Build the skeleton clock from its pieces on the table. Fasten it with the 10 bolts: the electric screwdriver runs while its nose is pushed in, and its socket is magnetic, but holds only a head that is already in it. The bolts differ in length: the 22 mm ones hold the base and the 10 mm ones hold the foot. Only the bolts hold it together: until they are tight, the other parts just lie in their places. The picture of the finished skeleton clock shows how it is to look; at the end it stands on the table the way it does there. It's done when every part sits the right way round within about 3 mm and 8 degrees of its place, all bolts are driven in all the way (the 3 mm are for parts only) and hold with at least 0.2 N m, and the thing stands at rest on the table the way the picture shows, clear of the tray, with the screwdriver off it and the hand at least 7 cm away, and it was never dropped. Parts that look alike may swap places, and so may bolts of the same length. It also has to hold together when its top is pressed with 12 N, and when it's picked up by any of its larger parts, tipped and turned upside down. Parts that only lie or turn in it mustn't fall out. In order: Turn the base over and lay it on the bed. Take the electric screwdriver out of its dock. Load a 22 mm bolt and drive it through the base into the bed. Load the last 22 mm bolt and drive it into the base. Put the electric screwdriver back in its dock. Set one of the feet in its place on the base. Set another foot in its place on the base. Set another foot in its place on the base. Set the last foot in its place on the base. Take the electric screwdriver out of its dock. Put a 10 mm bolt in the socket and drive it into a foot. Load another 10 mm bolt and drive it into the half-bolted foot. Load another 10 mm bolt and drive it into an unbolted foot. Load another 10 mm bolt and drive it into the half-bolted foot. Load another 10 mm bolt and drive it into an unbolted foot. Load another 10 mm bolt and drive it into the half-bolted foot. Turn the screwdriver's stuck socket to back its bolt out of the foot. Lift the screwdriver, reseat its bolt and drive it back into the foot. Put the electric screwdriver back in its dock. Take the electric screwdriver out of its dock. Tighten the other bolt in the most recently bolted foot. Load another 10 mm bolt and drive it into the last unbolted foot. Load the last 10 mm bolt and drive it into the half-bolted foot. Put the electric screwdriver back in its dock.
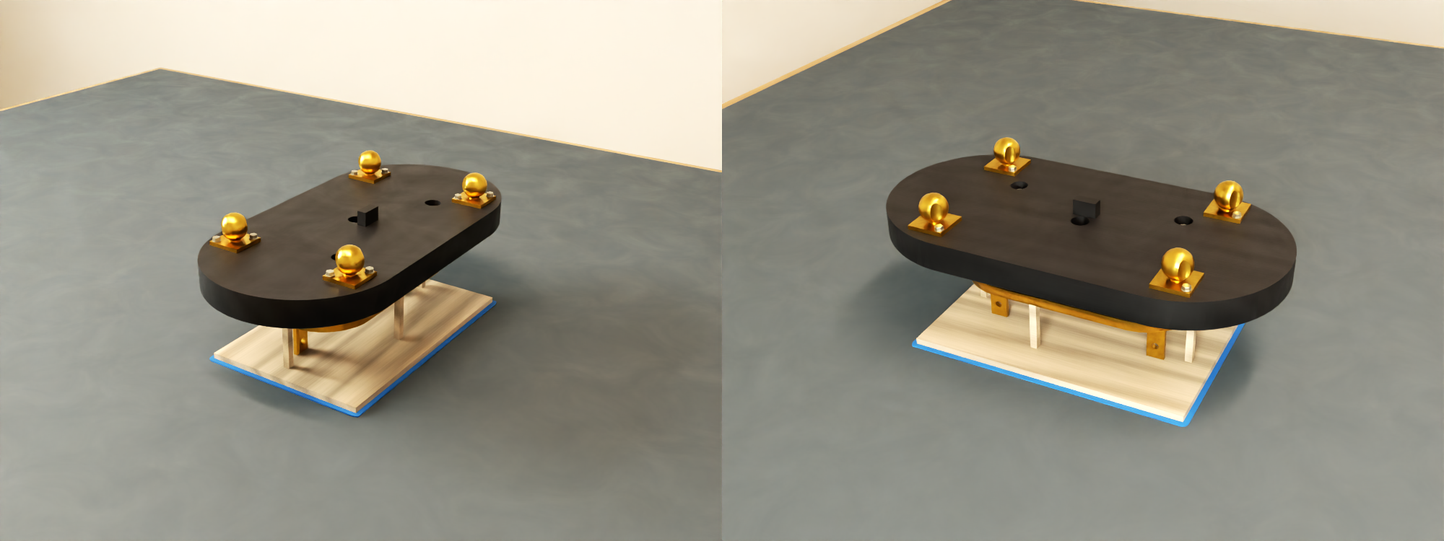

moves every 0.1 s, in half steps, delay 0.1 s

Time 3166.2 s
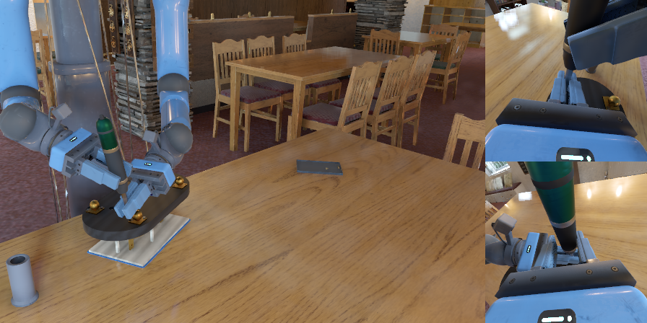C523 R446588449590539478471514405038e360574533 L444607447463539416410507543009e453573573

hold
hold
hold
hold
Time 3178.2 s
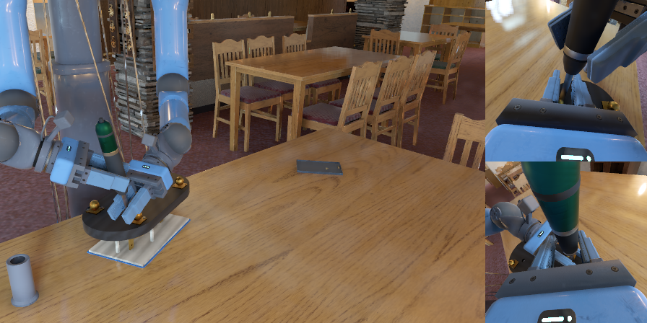C523 R447589449588539526524511403046e368572510 L442608444460543419410499544025e454572570

R502500510492470499500 L495498505501532506500
R501500506494474499512 L493498505501532506500
R503500506494482503500 L493498505499532504500
R503500506497490505500 L493498507499532504500
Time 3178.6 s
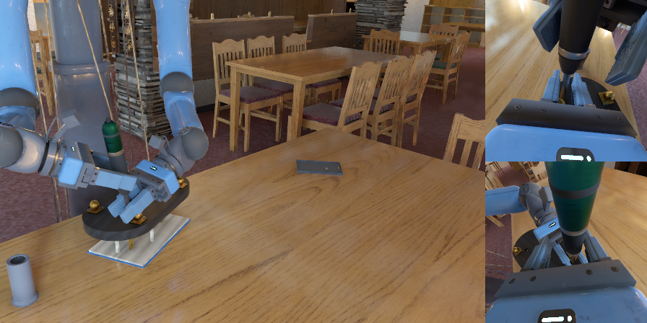C523 R448588451582541541543506410062e372570503 L441607445440541431423496564025e457570563

R503500504499496504500 L493498509501532504500
L495498509501530504500
L493498509501532504500
L493498509501532504500
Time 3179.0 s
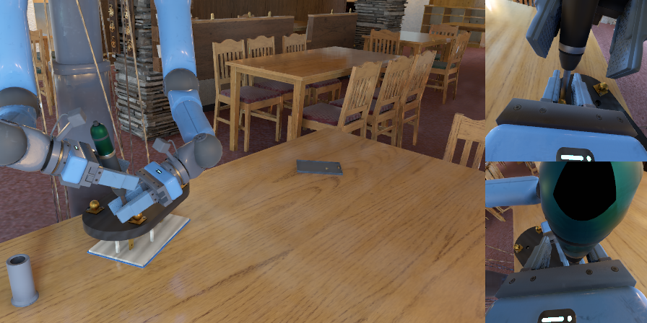C523 R448589452579543543545506411062e373570501 L440607447424538447441495580025e461566554

L495500509500532502500
L497500509500528502500
L499498506500516502500
hold
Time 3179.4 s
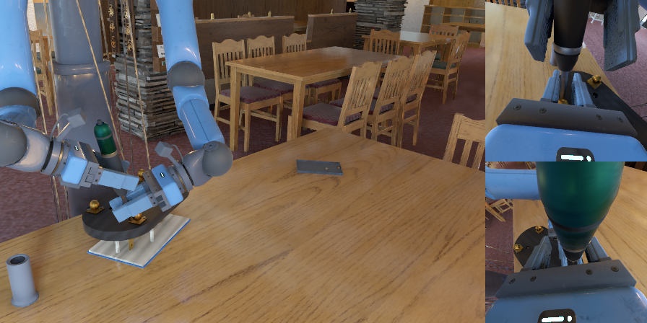C523 R448589452579543543545506411062e373570501 L439607449414536464460494591026e466559542

R498498502
hold
hold
hold
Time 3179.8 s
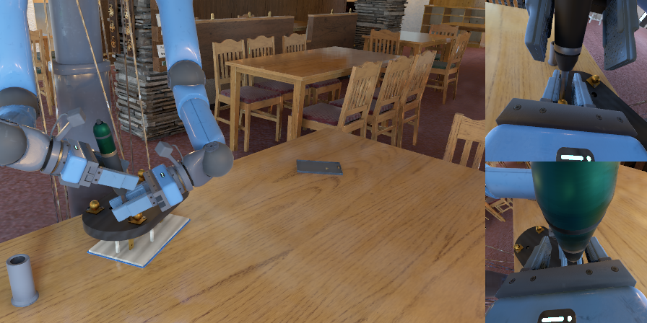C523 R448589452579543543545506411062e373570501 L439607449414536465460494592025e466558541

hold
hold
hold
hold
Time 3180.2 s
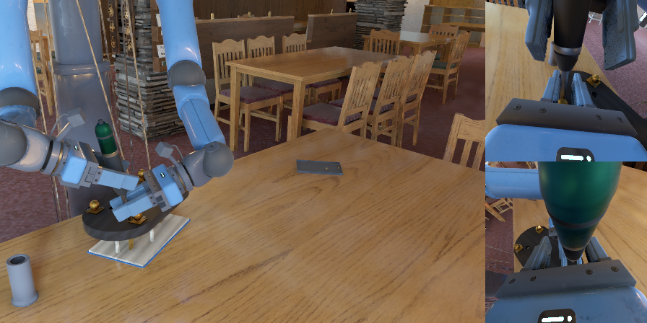C523 R448589452579543543545506411062e373570501 L439607449414536465460494592026e466558541

hold
hold
hold
hold
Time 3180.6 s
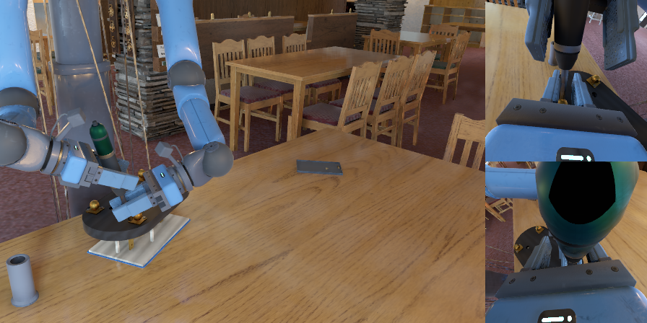C523 R448589452579543543545506411062e373570501 L439607449414536465460494592025e466558541

hold
hold
hold
hold
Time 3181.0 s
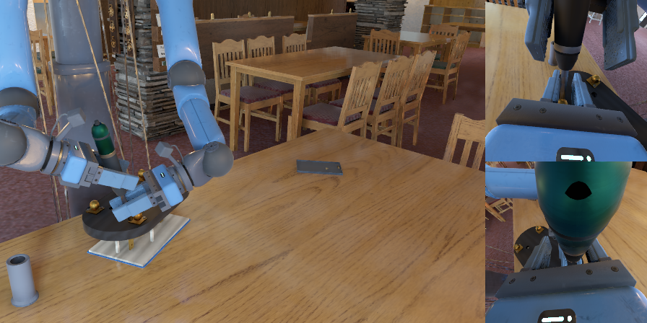C523 R448589452579543543545506411062e373570501 L439607449414536465460494591025e466558541

hold
hold
hold
hold
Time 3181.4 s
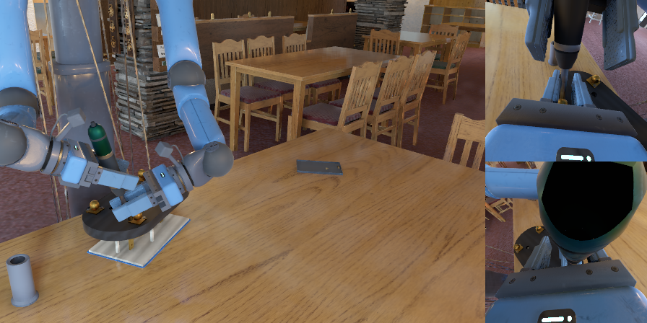C523 R448589452579543543545506411062e373570501 L439607449414536465460494591026e466558541

hold
hold
hold
hold
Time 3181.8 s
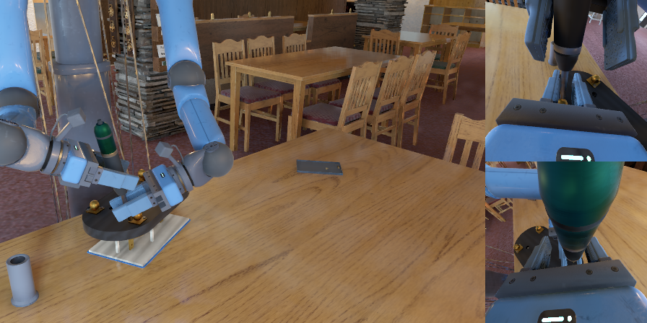C523 R448589452579543543545506411062e373570501 L439607449414536465460494592026e466558541

hold
hold
hold
hold
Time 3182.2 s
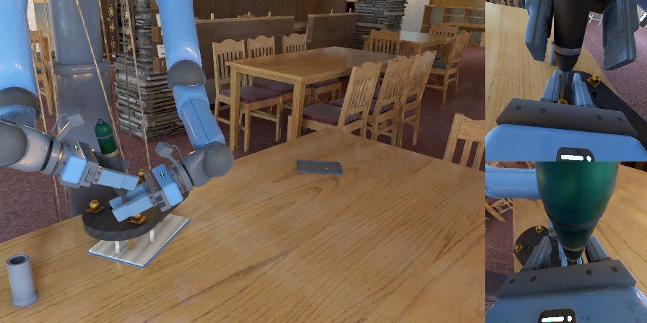C523 R448589452579543543545506411062e373570501 L439607449414536465460494592026e466558541

hold
hold
hold
hold
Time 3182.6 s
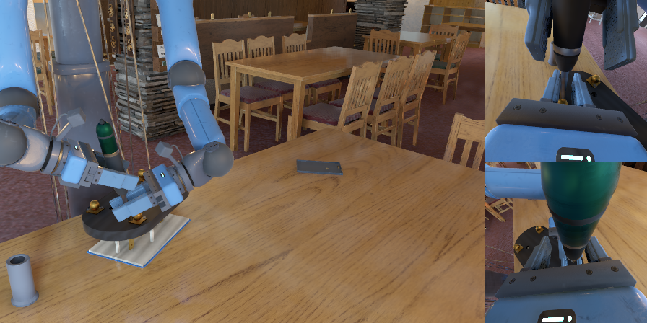C523 R448589452579543543545506411062e373570501 L439607449414536465460494592025e466558541

hold
hold
hold
hold
